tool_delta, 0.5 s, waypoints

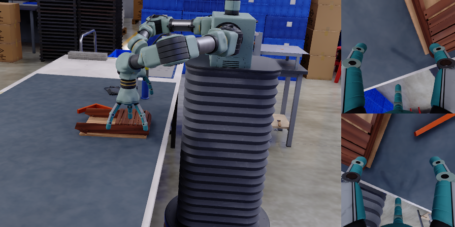R -141 547 1841, 0 100 1, 1 -1 100, 142, tips 0 -82 147, 71 41 146, -71 41 147. L -141 553 1445, 1 100 1, 0 -1 100, 142, tips 0 81 146, 71 -41 147, -71 -41 146. Base. Camera 652, 2 33 94, 100 -5 0

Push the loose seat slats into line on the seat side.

R499507500501500500500t500500500i500500500m500500500 L499507497501500500500t500500501i500500500m500500500 B500499499
